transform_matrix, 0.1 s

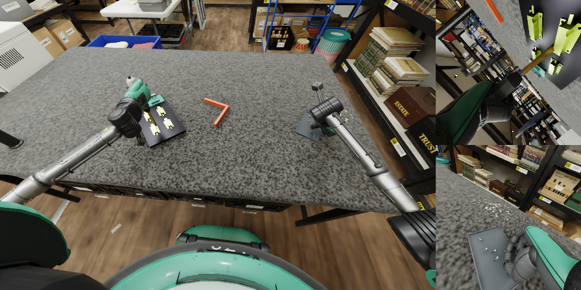R 585 -355 15, 30 5 -95, 18 -98 0, 0, tips 18 40 106, 20 53 107, 6 45 65, -10 42 57, -21 41 52. L 565 380 174, 56 82 -8, -81 57 13, 0, tips 34 -64 103, 20 -39 66, 5 -38 66, -10 -34 62, -22 -32 59. Base. Camera 135 8 509, 55 7 -83, 10 -99 -2
right matrix: 0.936 0.180 0.302 0.585 0.171 -0.984 0.055 -0.355 0.306 0.000 -0.952 0.015; gripper: 0.000; thumb: 0.018 0.040 0.106; index: 0.020 0.053 0.107; middle: 0.006 0.045 0.065; ring: -0.010 0.042 0.057; little: -0.021 0.041 0.052
left matrix: -0.151 -0.814 0.561 0.565 0.010 0.567 0.824 0.380 -0.988 0.130 -0.078 0.174; gripper: 0.000; thumb: 0.034 -0.064 0.103; index: 0.020 -0.039 0.066; middle: 0.005 -0.038 0.066; ring: -0.010 -0.034 0.062; little: -0.022 -0.032 0.059
base: 0.000 0.000 0.000

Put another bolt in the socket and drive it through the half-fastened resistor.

right matrix: 0.937 0.180 0.301 0.585 0.172 -0.984 0.053 -0.354 0.305 0.002 -0.952 0.015; thumb: 0.018 0.044 0.104; index: 0.020 0.049 0.105
left matrix: -0.153 -0.813 0.562 0.564 0.025 0.565 0.825 0.380 -0.988 0.140 -0.066 0.168; thumb: 0.034 -0.065 0.102; index: 0.022 -0.047 0.057; middle: 0.005 -0.045 0.058; ring: -0.010 -0.041 0.053; little: -0.023 -0.041 0.047
